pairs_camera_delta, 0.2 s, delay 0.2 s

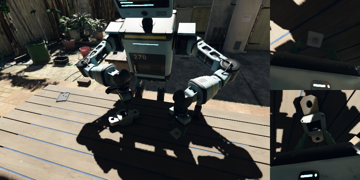R -60 105 897, 4 83 56, -38 -51 77, 51. L 235 216 826, 4 83 56, -53 -46 71, 77. Base. Camera 690, -4 -83 -55

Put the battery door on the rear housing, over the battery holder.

L: position x=+1 y=+4 z=+4 rotation rx=-0.5 ry=-0.1 rz=+0.1 grip=-42 | base forward=+0 left=+0 turn_left=+0.0
